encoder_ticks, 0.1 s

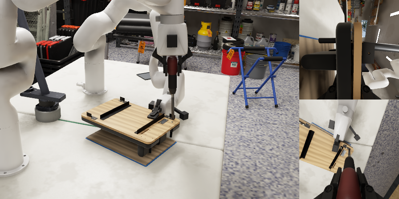R joints -5 13 48 96 -15 72 -55, 501 -18 286, 9 -3 -100, 98 18 9, 33. L joints 8 40 7 121 93 83 -72, 448 -18 82, -14 -99 -2, -1 -2 100, 24. Camera 670 -1010 610, -22 89 -40, 96 26 5
1988,2199,2591,3146,1872,2867,1426,33,2140,2506,2124,3429,3109,2996,1227,24

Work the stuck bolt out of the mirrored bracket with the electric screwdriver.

1951,2180,2610,3172,1900,2844,1252,1,2151,2495,2125,3441,3119,2968,1227,0
